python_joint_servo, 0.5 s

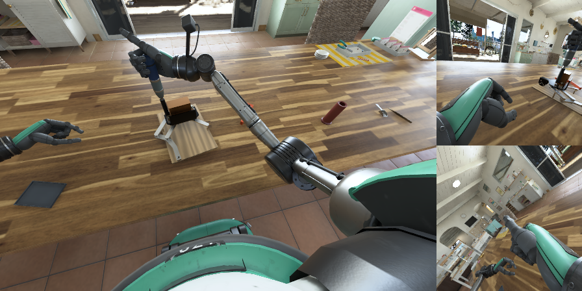R joints 48 9 -32 83 88 -43 35, 571 126 290, -28 96 -6, 96 28 2, 0, tips 66 95 80, 22 36 65, 5 37 71, -11 32 67, -29 46 76. L joints 35 48 -15 51 125 -70 -41, 556 379 73, 1 -80 -59, -94 19 -27, 7, tips 14 -31 124, 15 -63 125, 7 -44 74, -10 -40 66, -21 -39 59. Torso joints 229. Base. Head -14 49. Camera 135 -19 506, 52 -16 -84, -24 -97 3
right.servo_j([0.841, 0.150, -0.555, 1.456, 1.531, -0.751, 0.611])
right.gripper.move(0.000)
right.move_thumb(0.066, 0.095, 0.080)
right.move_index(0.022, 0.036, 0.065)
right.move_middle(0.005, 0.037, 0.071)
right.move_ring(-0.011, 0.032, 0.067)
right.move_little(-0.029, 0.046, 0.076)
left.servo_j([0.610, 0.845, -0.254, 0.898, 2.176, -1.230, -0.712])
left.gripper.move(0.007)
left.move_thumb(0.014, -0.031, 0.124)
left.move_index(0.015, -0.063, 0.125)
left.move_middle(0.007, -0.044, 0.074)
left.move_ring(-0.010, -0.040, 0.066)
left.move_little(-0.021, -0.039, 0.059)
torso.move(0.229)
base.move(0.000, 0.000, 0.000)
head.move(-0.245, 0.854)

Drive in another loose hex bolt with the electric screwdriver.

right.servo_j([0.825, 0.141, -0.545, 1.450, 1.519, -0.751, 0.602])
right.move_thumb(0.064, 0.096, 0.080)
right.move_index(0.022, 0.038, 0.060)
right.move_middle(0.005, 0.039, 0.064)
right.move_ring(-0.011, 0.034, 0.062)
right.move_little(-0.029, 0.045, 0.074)
left.servo_j([0.615, 0.843, -0.257, 0.893, 2.174, -1.231, -0.713])
left.move_thumb(0.015, -0.031, 0.124)
base.move(0.000, 0.000, -0.001)
head.move(-0.244, 0.854)
